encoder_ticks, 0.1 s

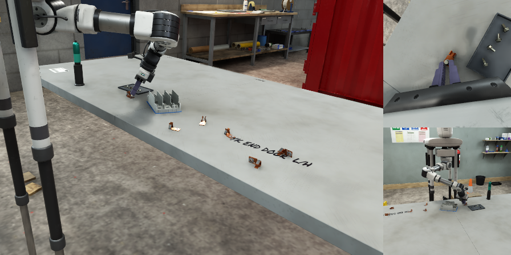R joints 51 88 -109 110 -69 67 -85, 620 99 788, -32 34 -88, 70 71 2, 11. Torso joints 640. Base. Camera -193 -1081 1210, 65 65 -38, 72 -69 4
2626,3053,805,3296,1263,2805,1077,11,640,0,0,2048

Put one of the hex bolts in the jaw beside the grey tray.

2625,3050,801,3294,1259,2802,1075,0,640,0,0,2048
